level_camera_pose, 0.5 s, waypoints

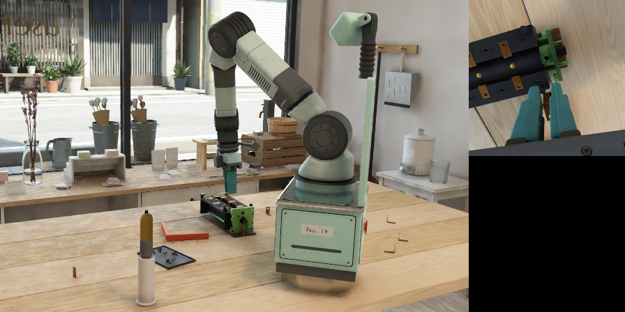R 4 475 1845, 9 100 3, 37 -1 -93, 13. Camera 623, 1 20 98, 100 -3 0
R501619711509600503537499407013

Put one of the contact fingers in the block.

R505627719500600500545500410011
